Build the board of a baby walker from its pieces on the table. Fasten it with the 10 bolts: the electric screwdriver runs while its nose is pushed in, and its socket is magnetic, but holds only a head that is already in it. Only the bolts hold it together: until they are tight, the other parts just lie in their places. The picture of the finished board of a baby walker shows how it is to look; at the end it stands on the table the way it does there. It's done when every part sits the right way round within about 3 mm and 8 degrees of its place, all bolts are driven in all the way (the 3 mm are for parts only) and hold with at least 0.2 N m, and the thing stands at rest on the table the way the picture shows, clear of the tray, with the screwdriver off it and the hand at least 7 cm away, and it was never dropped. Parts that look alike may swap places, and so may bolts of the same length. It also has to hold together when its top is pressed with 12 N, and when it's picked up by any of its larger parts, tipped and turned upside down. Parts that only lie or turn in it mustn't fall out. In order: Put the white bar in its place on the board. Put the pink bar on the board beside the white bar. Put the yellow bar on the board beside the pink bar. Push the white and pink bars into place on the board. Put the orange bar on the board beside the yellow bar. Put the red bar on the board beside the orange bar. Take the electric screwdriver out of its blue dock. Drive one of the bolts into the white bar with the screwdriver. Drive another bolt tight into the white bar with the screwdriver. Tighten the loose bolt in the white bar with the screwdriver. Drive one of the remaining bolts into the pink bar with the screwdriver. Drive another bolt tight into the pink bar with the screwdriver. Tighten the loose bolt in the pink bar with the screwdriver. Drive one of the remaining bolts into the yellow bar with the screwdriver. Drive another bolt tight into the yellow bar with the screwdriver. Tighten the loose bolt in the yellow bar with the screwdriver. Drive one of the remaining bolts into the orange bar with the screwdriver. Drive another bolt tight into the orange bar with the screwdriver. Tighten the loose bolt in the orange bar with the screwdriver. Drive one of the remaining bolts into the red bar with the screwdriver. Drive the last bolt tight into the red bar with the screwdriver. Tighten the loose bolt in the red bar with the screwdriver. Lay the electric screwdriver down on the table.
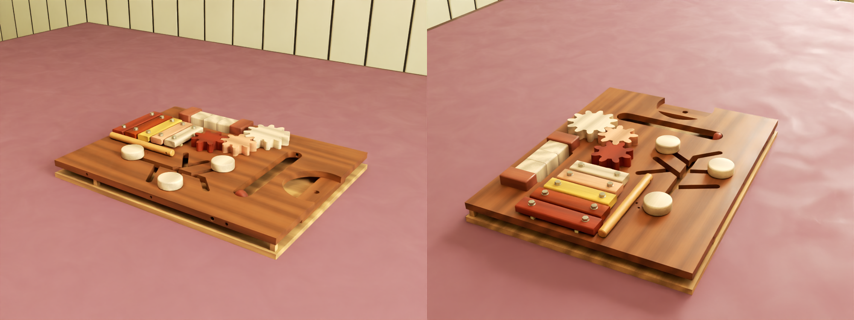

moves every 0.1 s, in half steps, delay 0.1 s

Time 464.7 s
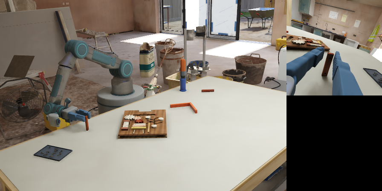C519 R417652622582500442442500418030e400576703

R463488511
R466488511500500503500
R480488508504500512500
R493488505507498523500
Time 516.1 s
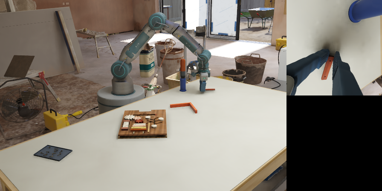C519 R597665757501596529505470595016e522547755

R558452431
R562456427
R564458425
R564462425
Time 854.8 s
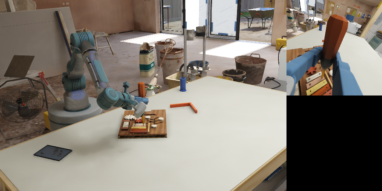C519 R499629612565533568573500431033e422556641

R500500503
R500502503
hold
hold
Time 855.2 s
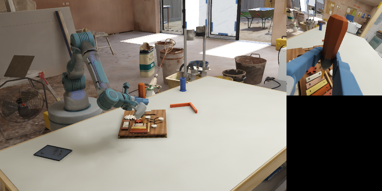C519 R499630613565533568573500431033e422557640

hold
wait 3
R500500503
R500504503
R500506503
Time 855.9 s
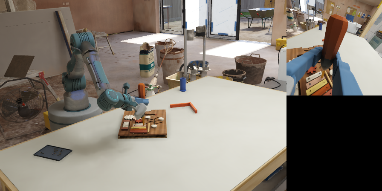C519 R499630613565533568573500431033e422557640

hold
hold
R498502504
R498502504
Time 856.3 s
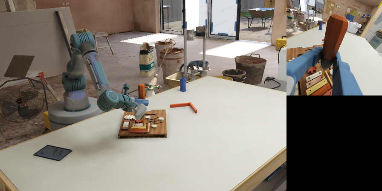C519 R499631613565533568573500431033e422557640

hold
R500502503
R499504501
hold
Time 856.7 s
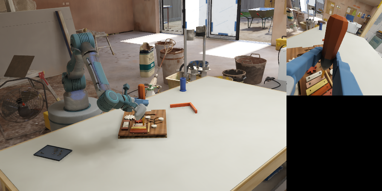C519 R499631613565533568573500431033e422557640

R500502503
R500502503499500501500
R501502504
hold
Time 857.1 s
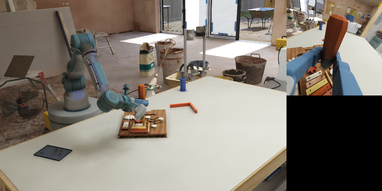C519 R499631613565533568573500431033e422558640

R500504503
hold
hold
hold
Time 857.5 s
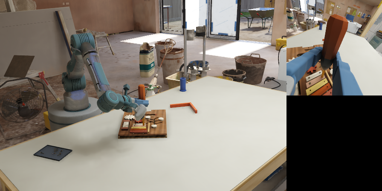C519 R499632613565533568573500431033e422558639

hold
hold
hold
R500504503
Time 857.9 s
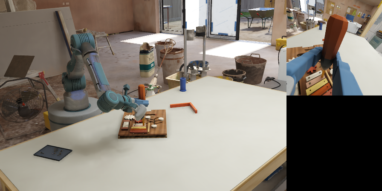C519 R499632613565533568573500431033e422558639

hold
R500502503
hold
hold
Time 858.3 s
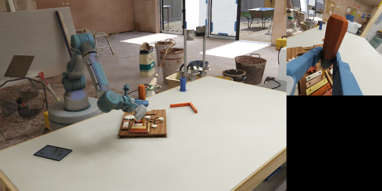C519 R499632612565533569573500431033e422558639

R500504503
hold
hold
hold
